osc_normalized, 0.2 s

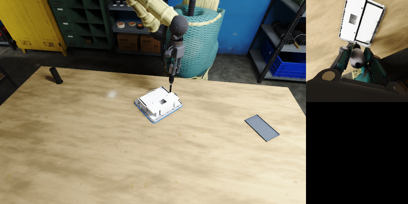R 516 97 208, 4 -2 -100, -37 -93 0, 32. Base. Camera 1216 382 750, -59 -34 -73, -50 87 -1

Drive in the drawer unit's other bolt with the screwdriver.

[0.001, 0.004, -0.003, 0.000, 0.000, 0.000, 0.59, 0.000, 0.000, 0.000]
